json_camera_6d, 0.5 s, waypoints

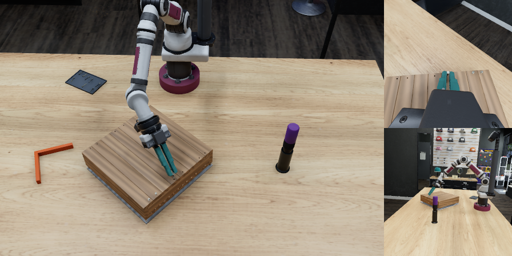R -62 129 1172, 40 89 22, -80 46 -40, 6. Camera 1080, -1 -67 -74
{"arm": {"position": [-0.062, 0.129, 1.172], "rotation": [0.453, 0.017, -0.891, -0.796, 0.457, -0.396], "gripper": 0.006}}

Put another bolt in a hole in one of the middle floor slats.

{"arm": {"position": [-0.062, 0.134, 1.176], "rotation": [0.451, 0.016, -0.892, -0.795, 0.460, -0.394], "gripper": 0.000}}
